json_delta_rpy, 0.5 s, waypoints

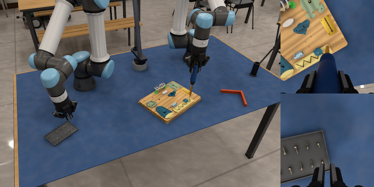R 413 -572 89, -12 12 -98, -26 95 15, 8. L 473 126 235, -1 0 -100, 21 98 -1, 32. Camera 1337 -579 925, -71 31 -63, 40 92 1

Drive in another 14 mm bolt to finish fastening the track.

{"right": {"position": {"x": 3.0, "y": -49.5, "z": -31.7}, "rotation": {"roll": -5.8, "pitch": -10.5, "yaw": 10.8}, "grip": 0.11}, "left": {"position": {"x": 0.2, "y": -0.1, "z": 1.1}, "rotation": {"roll": 0.1, "pitch": 0.0, "yaw": 0.0}, "grip": 0.00}}
